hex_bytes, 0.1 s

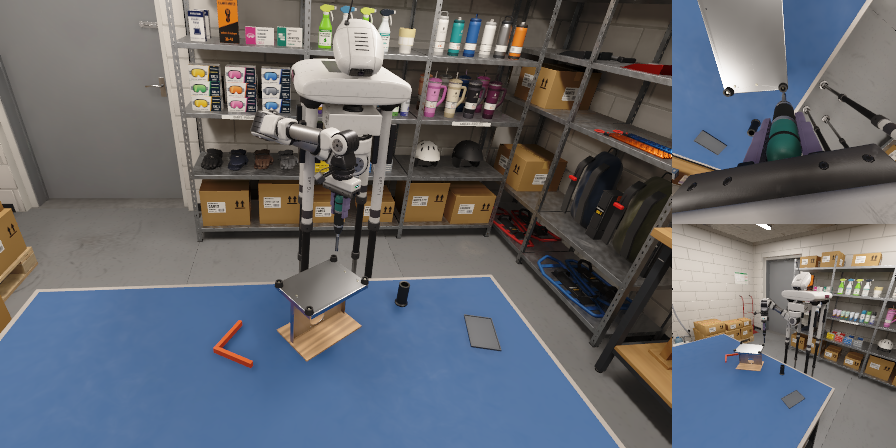R 48 571 1065, 0 100 0, -77 0 64, 32. Base. Camera 1700, 3 50 87, 100 -7 0

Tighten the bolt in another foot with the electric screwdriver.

8167A27ED7FE80075DFCC800800800
